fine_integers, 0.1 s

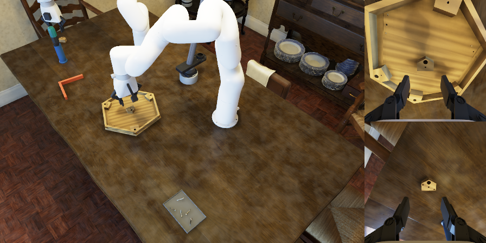R 367 -782 95, 1 1 -100, -64 77 0, 61. L 377 -16 82, 0 0 -100, 99 -16 0, 60. Camera 828 887 1084, -42 -48 -77, -75 66 0
36704,-78193,9506,-10603,29467,49,6135,37732,-1576,8230,23938,20322,42,6034

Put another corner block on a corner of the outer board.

36699,-78210,9509,-10602,29467,48,6135,37701,-1625,8034,23939,20323,42,6034
